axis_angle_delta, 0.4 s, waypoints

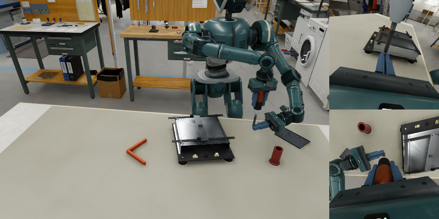R 548 -1 259, 0 0 -100, 0 -100 0, 34. L 549 11 120, 0 -97 -26, -100 0 0, 2. Base. Camera 1438 -528 822, -84 9 -53, 11 99 -2

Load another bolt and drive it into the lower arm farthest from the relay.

right position: -0.1 0.0 0.0; rotation: 0.11 0.99 0.03 0.2; gripper: 0.0
left position: 0.0 0.0 0.3; rotation: -0.99 -0.01 0.11 0.5; gripper: 0.0
base: 0.0 0.0 0.0
